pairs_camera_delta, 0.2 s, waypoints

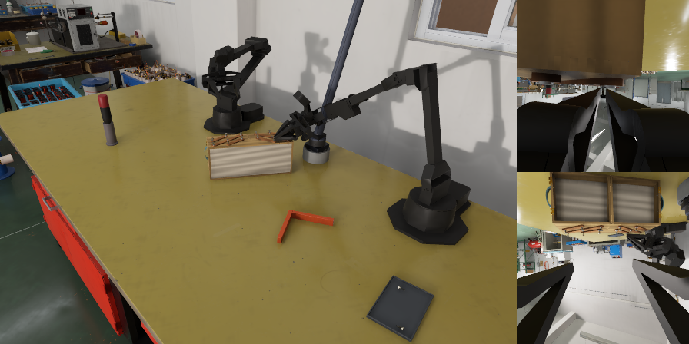R -111 -285 1367, 32 73 -60, 94 -15 32, 66. L 61 -119 1239, -91 42 -1, 24 49 -84, 6. Camera 664, 1 -86 -50

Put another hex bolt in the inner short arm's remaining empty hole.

R: position x=+0 y=+0 z=+0 | L: position x=+0 y=+1 z=+1 grip=-6
